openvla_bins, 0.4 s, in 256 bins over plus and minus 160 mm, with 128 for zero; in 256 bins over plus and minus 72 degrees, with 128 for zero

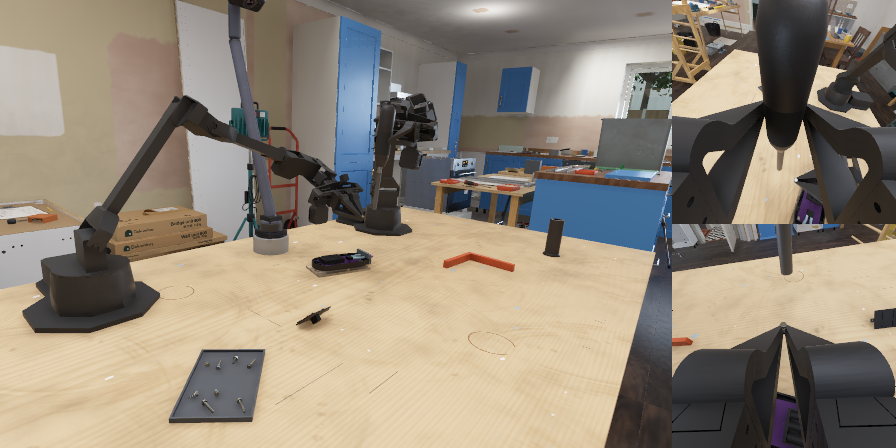R 54 -15 905, 58 64 -50, -74 15 -66, 2. L 102 -176 821, -60 47 -65, -80 -25 55, 32. Camera 337, 4 -97 -23

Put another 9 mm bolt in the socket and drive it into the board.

144 133 120 127 125 128 0 128 128 128 128 128 128 105
